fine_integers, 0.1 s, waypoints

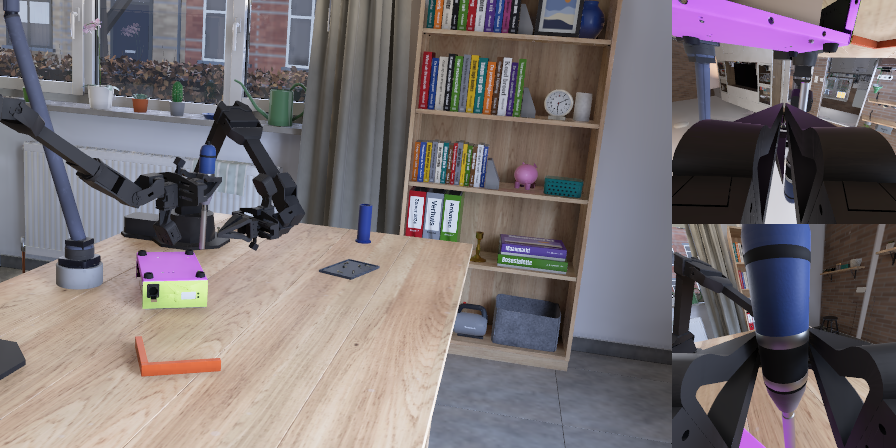R 300 15 1024, 44 89 7, 90 -44 -1, 34. L 307 70 900, -57 -81 -10, 82 -57 -1, 2. Camera 897 -1465 1298, -21 95 -22, 97 23 7
30048,1526,102363,-14785,-9073,-15756,3378,30693,6956,89976,17357,9088,-15775,173

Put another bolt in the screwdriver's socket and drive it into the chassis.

30566,3700,107363,-14941,-9196,-15651,2946,30756,6944,89899,17480,9022,-15690,0
